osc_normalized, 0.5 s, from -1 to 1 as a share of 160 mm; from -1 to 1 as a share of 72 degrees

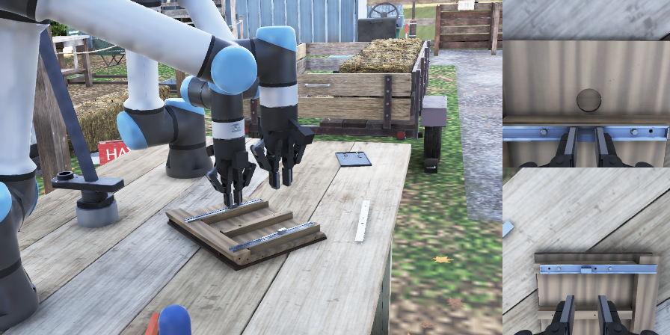R 497 -53 166, 0 0 -100, -61 -79 0, 23. L 341 66 66, 1 0 -100, 61 80 0, 17. Camera 804 -1100 524, -32 90 -30, 95 32 -5

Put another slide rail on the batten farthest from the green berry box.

[0.000, 0.000, 0.000, 0.000, 0.000, 0.000, 0.46, -0.001, -0.001, -0.004, 0.003, 0.003, 0.001, 0.25]
